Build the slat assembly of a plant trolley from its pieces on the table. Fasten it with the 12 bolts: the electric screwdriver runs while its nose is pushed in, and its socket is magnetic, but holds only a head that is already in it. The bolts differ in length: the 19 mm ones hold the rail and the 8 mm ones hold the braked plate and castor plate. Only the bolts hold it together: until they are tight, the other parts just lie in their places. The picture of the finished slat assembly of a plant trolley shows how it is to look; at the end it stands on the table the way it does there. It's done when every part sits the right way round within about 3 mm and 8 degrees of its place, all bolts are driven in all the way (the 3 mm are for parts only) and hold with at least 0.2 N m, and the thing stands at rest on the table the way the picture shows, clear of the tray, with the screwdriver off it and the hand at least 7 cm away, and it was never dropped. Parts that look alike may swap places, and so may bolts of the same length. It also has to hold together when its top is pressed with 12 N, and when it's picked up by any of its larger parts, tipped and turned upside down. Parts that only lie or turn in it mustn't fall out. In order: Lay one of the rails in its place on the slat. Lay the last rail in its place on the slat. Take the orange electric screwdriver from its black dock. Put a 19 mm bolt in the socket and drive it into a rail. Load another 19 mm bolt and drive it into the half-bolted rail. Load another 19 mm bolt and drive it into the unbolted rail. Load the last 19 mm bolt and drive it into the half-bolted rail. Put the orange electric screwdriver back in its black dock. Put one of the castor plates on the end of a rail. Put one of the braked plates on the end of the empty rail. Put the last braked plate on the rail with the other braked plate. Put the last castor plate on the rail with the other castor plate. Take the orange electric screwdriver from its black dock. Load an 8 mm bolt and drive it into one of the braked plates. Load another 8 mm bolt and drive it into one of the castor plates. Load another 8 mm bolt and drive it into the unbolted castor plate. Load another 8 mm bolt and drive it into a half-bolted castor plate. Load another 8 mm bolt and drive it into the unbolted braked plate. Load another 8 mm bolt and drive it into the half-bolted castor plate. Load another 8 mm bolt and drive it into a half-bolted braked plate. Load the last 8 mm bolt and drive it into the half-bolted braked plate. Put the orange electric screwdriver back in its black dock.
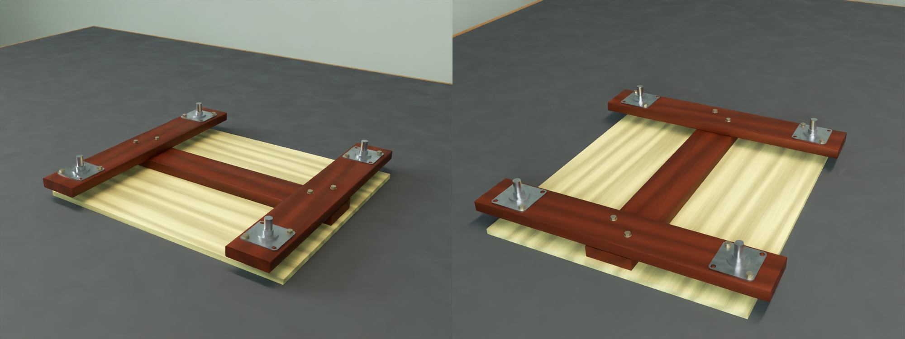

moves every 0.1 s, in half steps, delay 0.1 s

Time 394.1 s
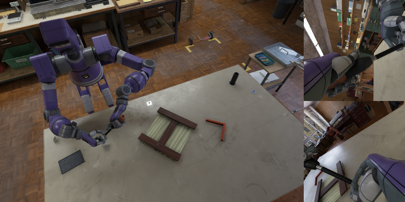C553 R421739370580534550543528414000t518540606i520553608m506545564r490543557e320745413 L451713363537566435560537571000t565404578i522469575m505473567r489474563e485702474

R500498500486518499500 L501500506513482500500
R497498499486516499500 L501500506513484500500
R496498502488516499500 L501502506513484500500
R497498504488516499500 L501502506513484500500
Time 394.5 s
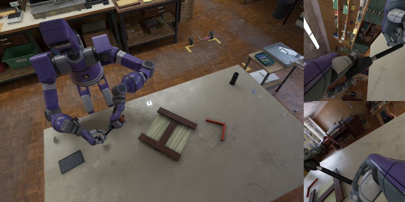C553 R421739369585537538533520408000t518540606i520553608m506545564r490543557e318748417 L452714364543572445552530580000t565404578i522469575m505473567r489474563e484702470

R497498504487516498500 L502500508513482500500
R500498504487516498500 L501500506513482500500
R502498504491512500500t500504498i500496498 L500500504509488500500
R504500503500500500500 L500498500502500499500
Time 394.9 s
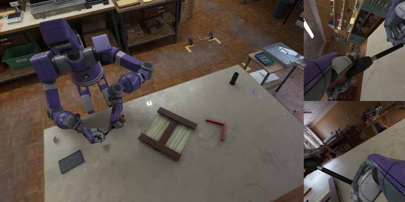C553 R421739370589539523520510403000t518540606i520553608m506545564r490543557e319752423 L452714366549577459540522589000t565404578i522469575m505473567r489474563e482700466

R503500501507490501500t501504498 L498498496493510499500
R503500496512484501500 L497498495488516499500
R503502496513482502500 L497498495486518499500
R502500495513484502500 L497498495486518499500
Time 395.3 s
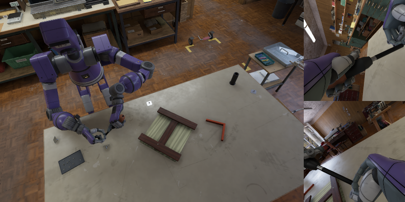C553 R422739370587538532527516405000t517540606i519553608m506545564r490543557e318750420 L452714365546574451546526585000t565404578i522469575m505474567r489474563e483701467

R500500496514484501500 L497498495488516499500
R500498496513484500500 L495496496488516499500
R498498496512484501500 L495496496488516499500e508498520
R497500499512484501500 L495498496487516500500
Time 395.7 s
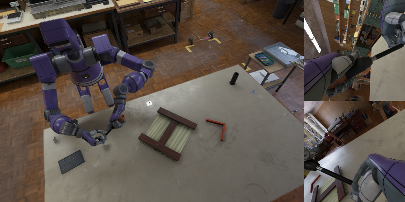C553 R421739369582535545538525411000t517540606i519552608m506545564r490543557e319747415 L451713363540569439556534575000t565404578i522469575m505474567r489474563e484702472

R496500502512484501500 L497498495487518500500
R497500504513482502500 L497498495488518499500
R502500504513482502500 L498496496488516499500
R504500503512484501500 L498496496488516499500
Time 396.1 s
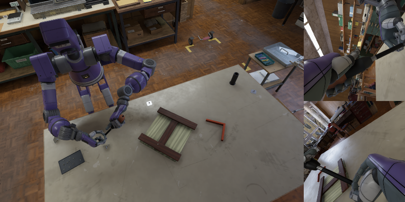C553 R421739370575531558549533419000t518540606i519553608m506545564r490543557e320743411 L450713362532562429565540564000t565404578i522469574m505474567r489474563e486703476

R503500501512486501500 L496496497488514499500
R501500497 L499496498
R501500497 L500498500497502499500
R501500497
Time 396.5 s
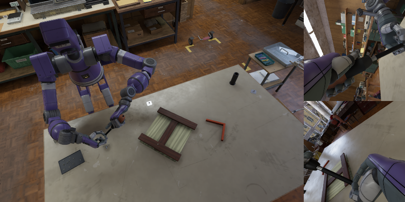C553 R421739370570527566555538426000t518540606i519553608m506545564r490543557e323741408 L449712361526558423570544556000t565404578i522469574m505474567r489474563e486702478

hold
R500502500
hold
hold
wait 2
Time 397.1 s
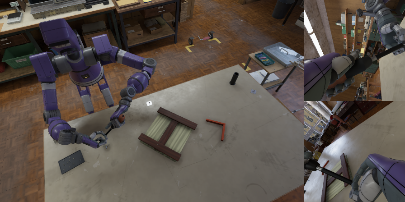C553 R421739370570527566555538426000t518540606i519553608m506545564r490543557e323741408 L449712361526557422571544556000t565404578i522469574m505474567r489474563e486703478

hold
hold
R497500499500498500500
hold
R500500500
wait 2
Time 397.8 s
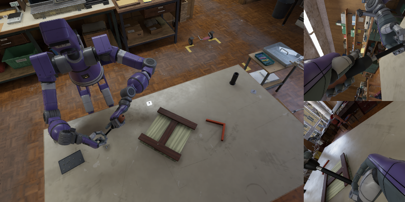C553 R421739370570527566555538426000t518540606i519552608m506545564r490543557e323741408 L449712361526557422571544556000t565404578i522469574m505474567r489474563e486703478

hold
hold
R497500499t500503498i501497498
R497502499m500500501
R495506498r500499501
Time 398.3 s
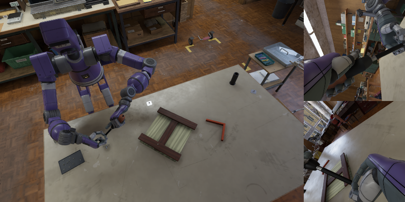C553 R421739370570527566555538426000t518540606i519553608m506545564r490543557e323741408 L449712361526557422571544556000t565404578i522469574m505474567r489474563e486703478

R495508498
R493508499m500500501
R494508501r500500501
R494506501
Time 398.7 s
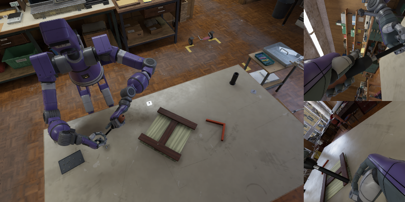C553 R420741370570527566555538426000t518540606i519553608m506544565r490542558e322741408 L449712361526557422570544556000t565404578i522469574m505474567r489474563e486703478

R496506500m500500501
hold
hold
hold
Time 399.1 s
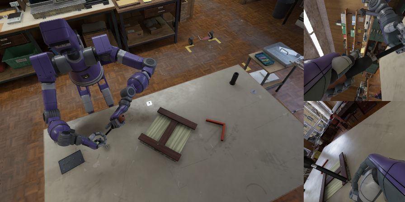C553 R419742370570527566555538426000t518540606i520553608m506544566r490542559e322742409 L449712361526557422571544556000t565404578i522469574m505474567r489474563e486703478

Ri500498499
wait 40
Rt500502499i500499499
Rt500501500i500499500
Rt500499500i500501500
Rt500498500i500502500
